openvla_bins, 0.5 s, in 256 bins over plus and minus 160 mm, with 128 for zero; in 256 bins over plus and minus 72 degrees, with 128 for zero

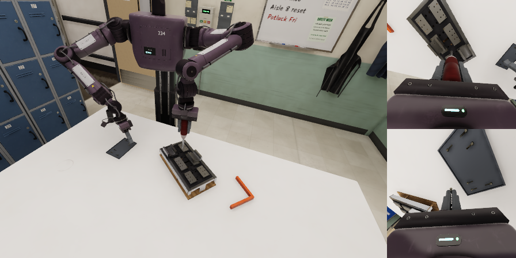R -357 69 1000, 29 89 35, -50 -17 85, 2. L -45 4 832, -9 79 61, -99 -15 5, 33. Base. Camera 753, 9 -79 -61

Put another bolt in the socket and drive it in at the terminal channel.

155 132 109 83 84 92 1 61 117 126 123 172 162 54 128 128 128
